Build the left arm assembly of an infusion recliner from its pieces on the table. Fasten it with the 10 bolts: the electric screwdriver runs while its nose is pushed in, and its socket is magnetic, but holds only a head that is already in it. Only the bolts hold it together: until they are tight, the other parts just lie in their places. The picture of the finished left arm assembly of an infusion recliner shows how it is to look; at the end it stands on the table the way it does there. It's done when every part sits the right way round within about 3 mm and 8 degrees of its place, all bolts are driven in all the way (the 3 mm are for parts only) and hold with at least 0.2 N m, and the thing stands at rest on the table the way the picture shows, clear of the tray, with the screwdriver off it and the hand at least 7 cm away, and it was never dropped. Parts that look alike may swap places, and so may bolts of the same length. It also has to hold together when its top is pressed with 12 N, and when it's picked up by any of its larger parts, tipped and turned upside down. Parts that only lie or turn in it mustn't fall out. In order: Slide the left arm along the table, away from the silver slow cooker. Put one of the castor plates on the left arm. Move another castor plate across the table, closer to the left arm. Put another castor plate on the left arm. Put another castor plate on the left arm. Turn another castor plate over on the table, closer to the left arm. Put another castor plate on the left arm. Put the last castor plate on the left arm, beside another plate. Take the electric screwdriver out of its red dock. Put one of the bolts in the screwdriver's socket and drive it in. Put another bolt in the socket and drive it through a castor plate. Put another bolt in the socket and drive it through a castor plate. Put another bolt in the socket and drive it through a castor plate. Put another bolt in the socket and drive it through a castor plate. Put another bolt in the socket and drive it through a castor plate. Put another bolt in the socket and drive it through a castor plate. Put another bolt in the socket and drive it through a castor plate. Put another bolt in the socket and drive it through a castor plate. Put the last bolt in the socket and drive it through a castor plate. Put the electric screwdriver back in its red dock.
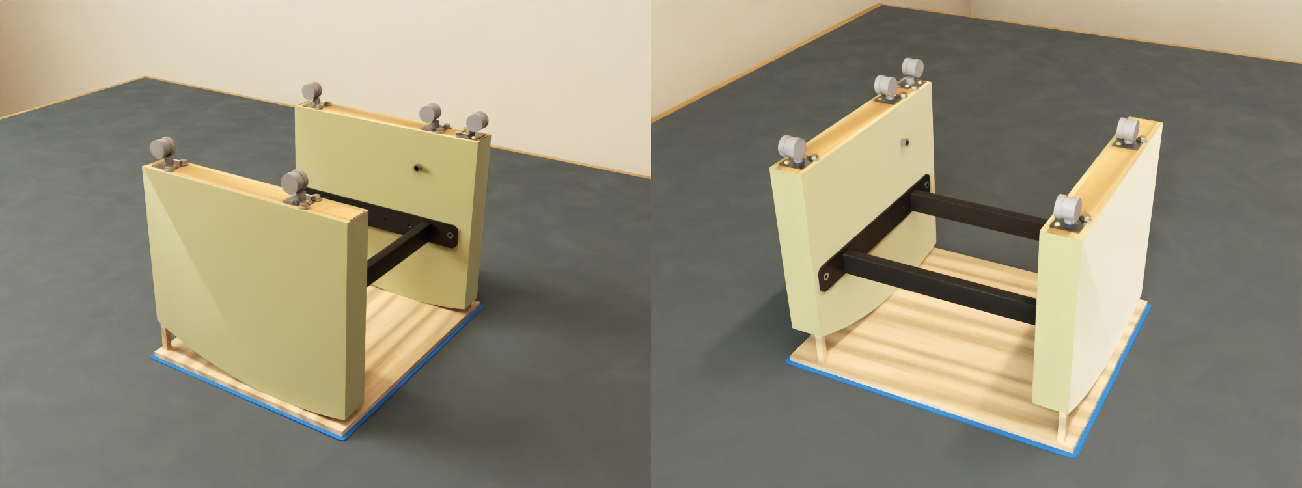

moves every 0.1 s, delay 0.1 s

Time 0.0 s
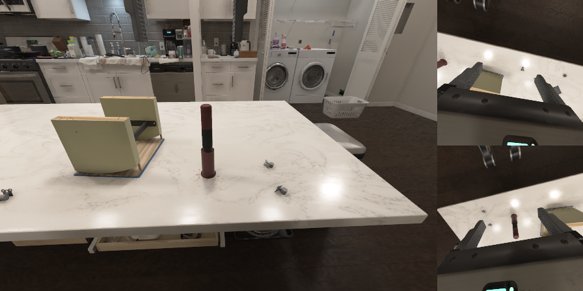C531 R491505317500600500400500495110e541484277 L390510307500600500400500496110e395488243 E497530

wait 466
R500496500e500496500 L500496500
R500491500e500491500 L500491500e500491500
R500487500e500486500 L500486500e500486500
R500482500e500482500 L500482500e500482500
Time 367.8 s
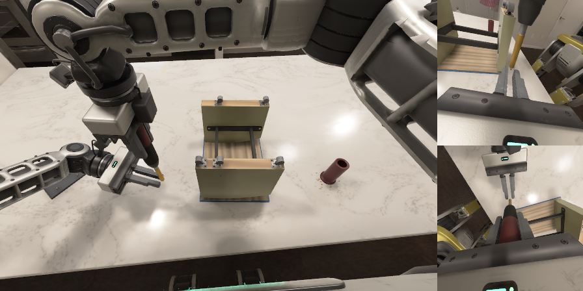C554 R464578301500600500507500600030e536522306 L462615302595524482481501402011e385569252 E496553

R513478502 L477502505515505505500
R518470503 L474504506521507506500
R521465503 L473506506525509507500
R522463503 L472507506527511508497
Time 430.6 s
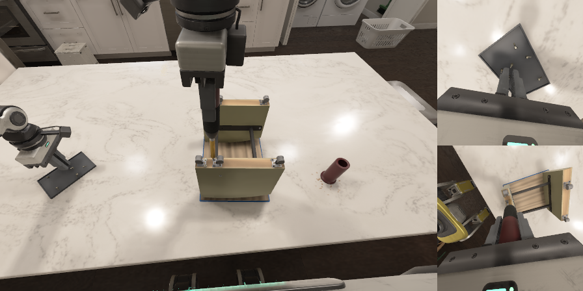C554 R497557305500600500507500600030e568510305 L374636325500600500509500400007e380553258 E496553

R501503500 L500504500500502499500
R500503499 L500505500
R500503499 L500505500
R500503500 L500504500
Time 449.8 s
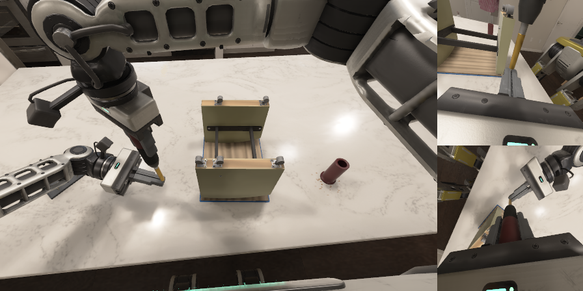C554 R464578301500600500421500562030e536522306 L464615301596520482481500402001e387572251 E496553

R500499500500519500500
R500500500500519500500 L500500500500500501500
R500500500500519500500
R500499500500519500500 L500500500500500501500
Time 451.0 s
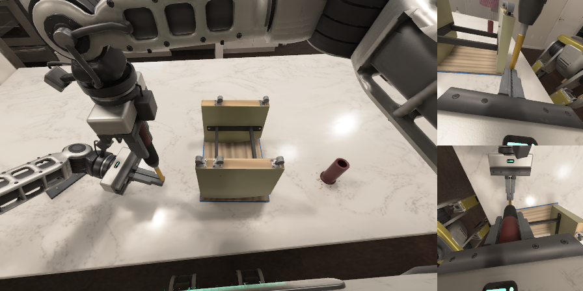C554 R464578301500600500499500600030e536520306 L464615301595524482481500402001e386571251 E496553

R500499500500505500500 L500500500
hold
hold
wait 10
L500500500500500500514
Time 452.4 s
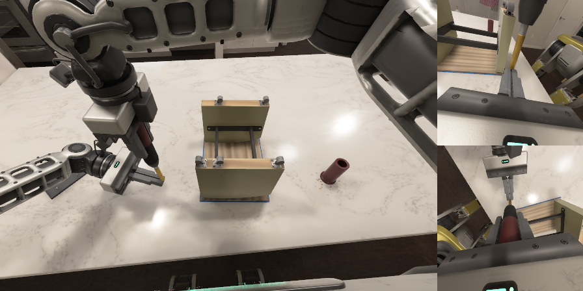C554 R464578301500600500507500600030e536519306 L464615301595524482481500402001e386571251 E496553

L500500500500500500510
hold
hold
L498500500
L495499501
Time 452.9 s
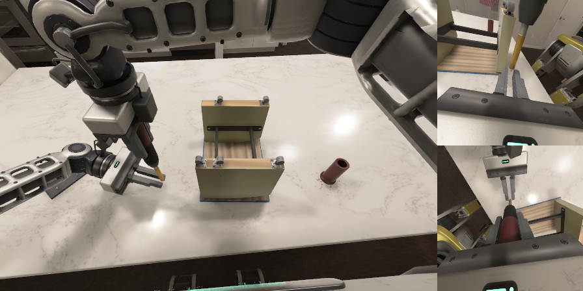C554 R464578301500600500507500600030e536519306 L464615301595524482481500402011e386571251 E496553

R502497500 L490498502502500500500
R504492500 L484498504506502501500
R508484500 L479500504512504503500
R513475500 L475502506520506504500
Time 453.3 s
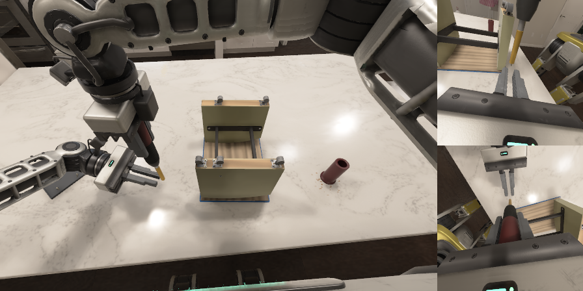C554 R465576301500600500507500600030e537519306 L459614302595526481480504402011e385570251 E496553

R517467499 L473504506526509505500
R519462499 L473506506529511507500
R520461499 L472507507529512507497e494490500
R521461500e518478495 L472507507529514507506
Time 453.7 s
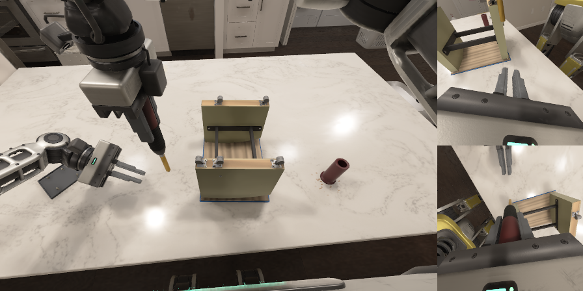C554 R472563301499600500507500600030e544512306 L448616305590540482467536413011e382566250 E496553

R523467500 L472507507529516507500
R527476500 L472507507528517508500
R531488499 L472507507527518508500
R534499499 L472507507526519508500
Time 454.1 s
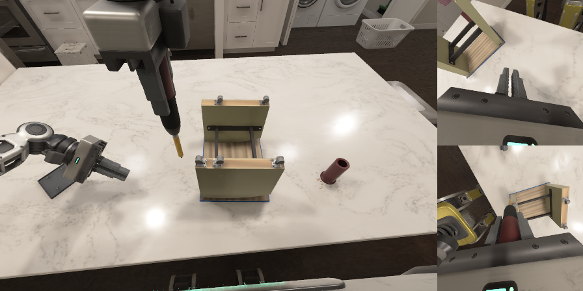C554 R482549301499600500507500600030e554504304 L435619308580557484444563446007e381563250 E496553

R531507500 L472507506525520508500
R523513500 L472506507524521508500
R513515500 L471506507523522508500
R505515500 L471506507522524508500
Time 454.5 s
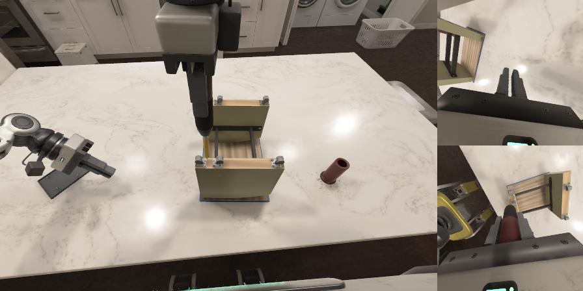C554 R495551301499600500507500600030e567507304 L423622311568572487427568493007e379561250 E496553

R501511500 L472506507521525509500
R501507500 L472506507520525509500
R501503500 L471506507518526509500
L471505507517527510500e499493504
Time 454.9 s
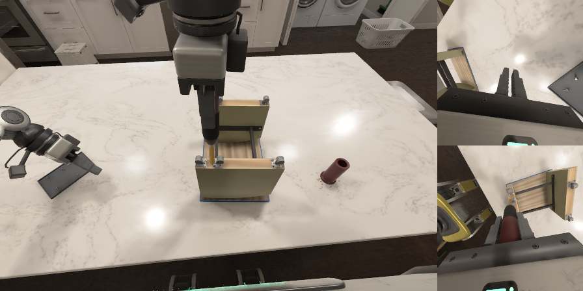C554 R497556301500600500507500600030e568510305 L410625314553584490425552541007e379559250 E496553

R499500500 L471506508516528510500
L470506507515528510500
L471506507513529510500
L470505507512529511500
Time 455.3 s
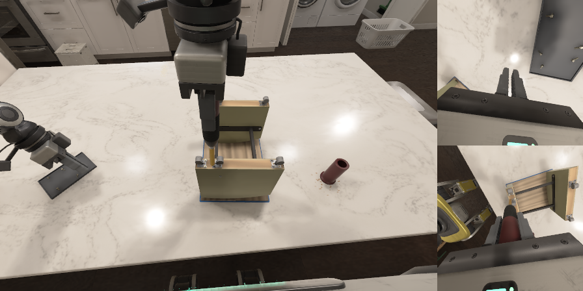C554 R497558301500600500507500600030e568510305 L397628317536593493445527579007e379558251 E496553

L471505508511530511500
L471505507509530511500
L471505507507530512500
L472505508506529511500
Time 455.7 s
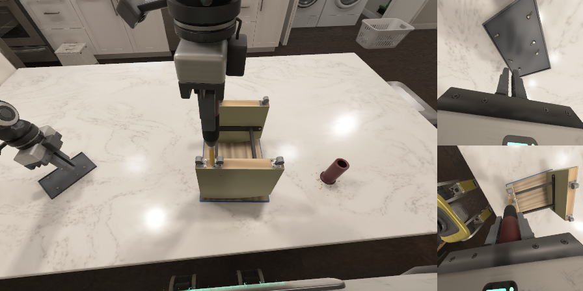C554 R497557301500600500507500600030e568510305 L384630320517598496484506599007e379557253 E496553

L477507507504524509500
L483510504503518507500
L490511503502511505500
L496510501
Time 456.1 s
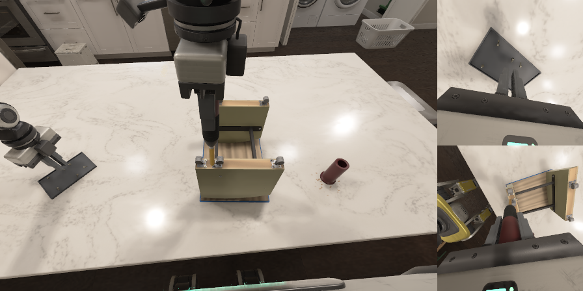C554 R497557301500600500507500600030e568510305 L373633323503600500521500598007e380558255 E496553

L500507500500501501500
L500503499
hold
hold
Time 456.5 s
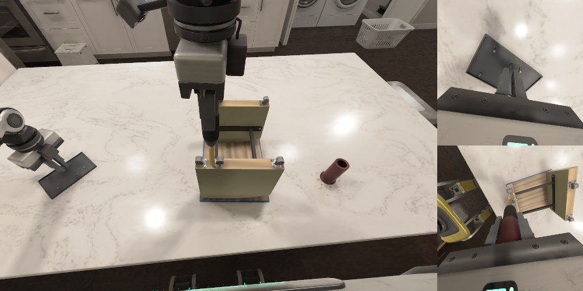C554 R497557301500600500507500600030e568510305 L372637324500600500525500597007e381559256 E496553

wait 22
R501499500
R502500500 L500502500
R502501500 L500504500
R502502500 L500505500500501500500
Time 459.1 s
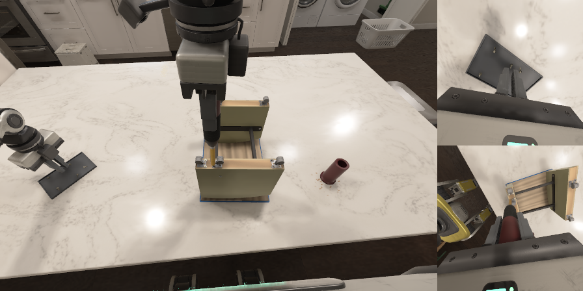C554 R497558301500600500507500600030e569510305 L372637324500600500525500597007e381559256 E496553

R501502500 L500504499
R500502500 L500504499
R500502499 L500503500
R500503499 L501503501
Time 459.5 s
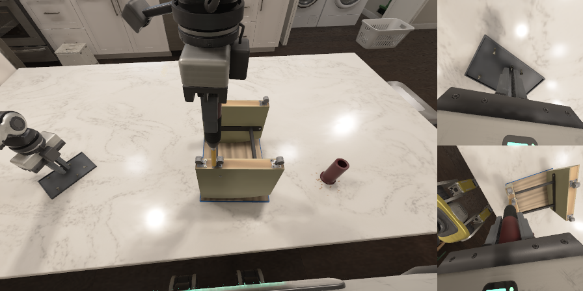C554 R497559301500600500507500600030e569511305 L372639323500600500526500597007e382560256 E496553

R500502500
R500501500 L500502500
R500501500
L500502500
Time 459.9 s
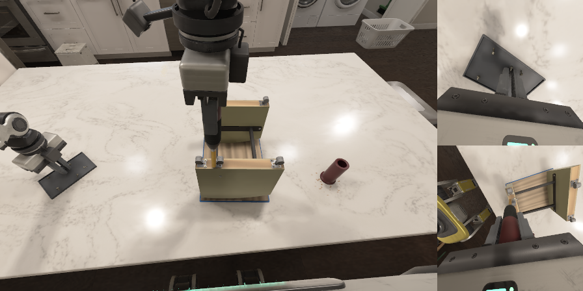C554 R497560301500600500507500600030e569511305 L373640323500600500526500597007e382560256 E496553

hold
hold
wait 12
R500502500 L500501500501500500492
R500503500
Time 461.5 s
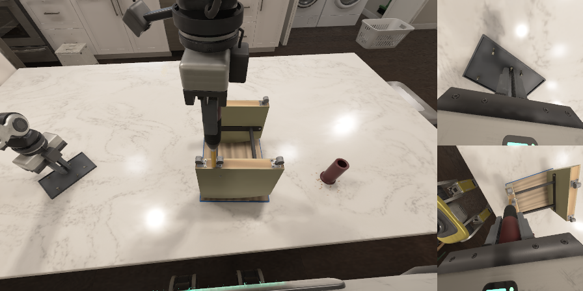C554 R497560301500600500507500600030e569511305 L372640324500600500526500597007e382560256 E496553

R500504500 L500501500
R500504500
hold
R500504500
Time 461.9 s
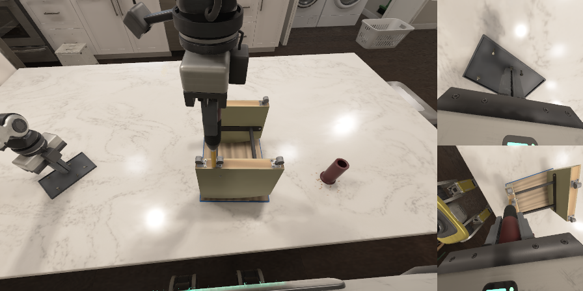C554 R497560301500600500507500600030e569512305 L372640323500600501526499597001e382560256 E496553

hold
hold
hold
R500504500
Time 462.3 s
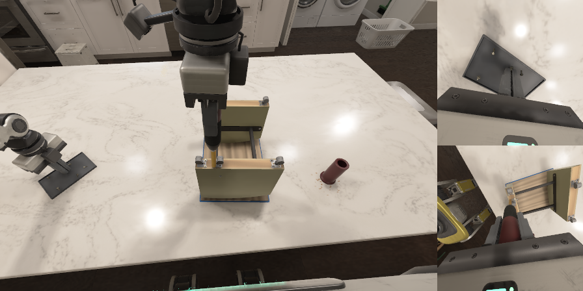C554 R497561301500600500507500600030e569512305 L372640323500600501526499597001e382560256 E496553

hold
R500504500
hold
R500504500
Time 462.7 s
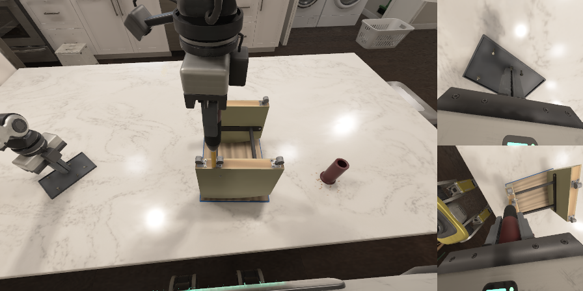C554 R497561301500600500507500600030e569512305 L372640323500600501526499597001e382560256 E496553

hold
R500504500
R500505500
hold
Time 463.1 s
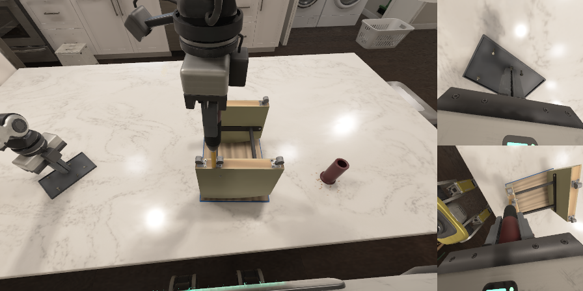C554 R497561301500600500507500600030e569512305 L372640323500600501526499597001e382560256 E496553

hold
hold
R500505500
hold
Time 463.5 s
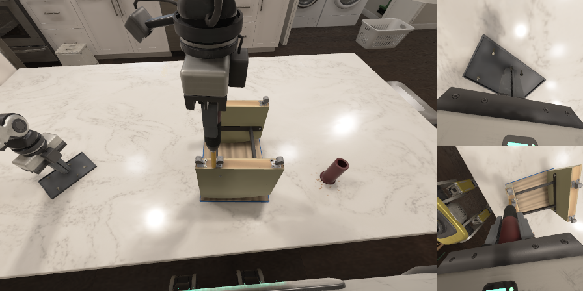C554 R497561301500600500507500600030e569512305 L372640323500600501526499597001e382560256 E496553

hold
hold
hold
hold
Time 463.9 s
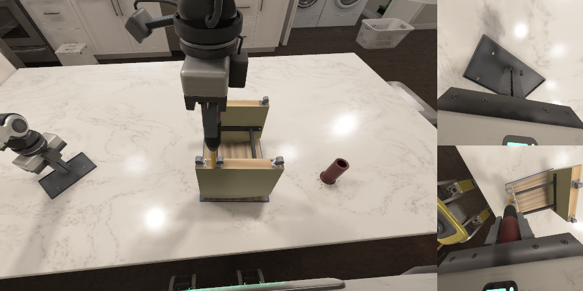C554 R497561301500600500507500600030e569512306 L372640323500600501526499597001e382560256 E496553

hold
hold
hold
hold
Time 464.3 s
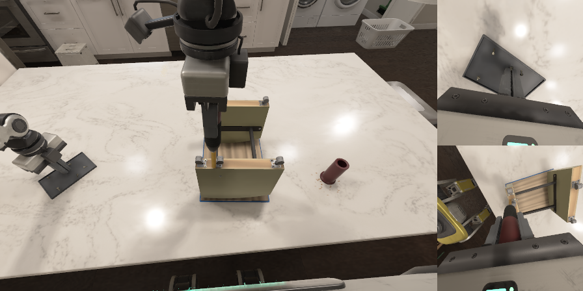C554 R497562301500600500506500600030e569512306 L372640323500600501526499597001e382560256 E496553

hold
hold
hold
hold
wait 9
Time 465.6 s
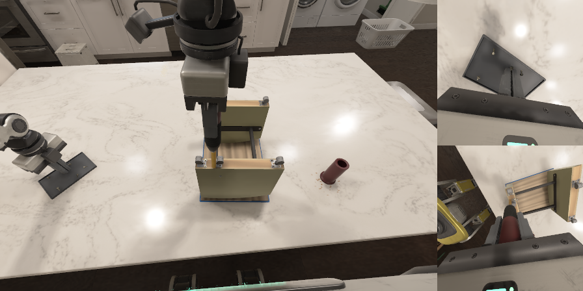C554 R497562301500600500507500600030e569512306 L372640323500600501526499597001e382560256 E496553

hold
hold
hold
hold
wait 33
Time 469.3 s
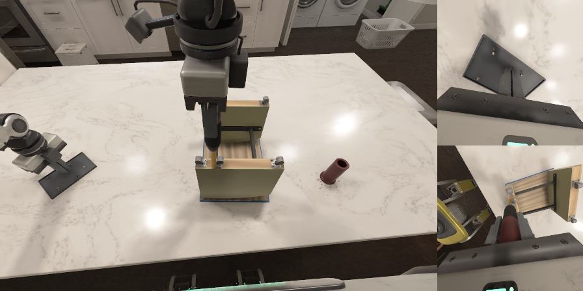C554 R497562301500600500507500600030e569512306 L372640323500600501526499597001e382560256 E496553

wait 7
R500503500 L500500500
R500500500 L500496500
R500494500 L501492500499498499500
R500487500 L505488500499494497500
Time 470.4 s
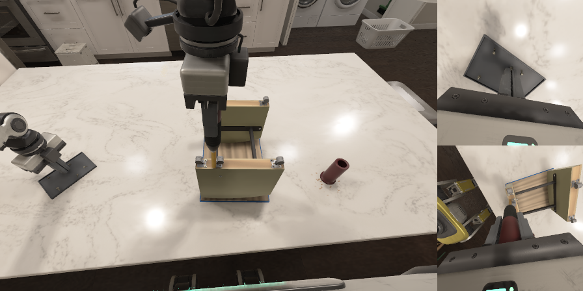C554 R497561301500600500507500600030e569512305 L373639323500600501525499597001e382560255 E496553

R498480500 L511487498498489495500
R492475500 L519490495497481492500e496495498
R484476500 L525494494496475490500
R473479501 L527496493494472488500
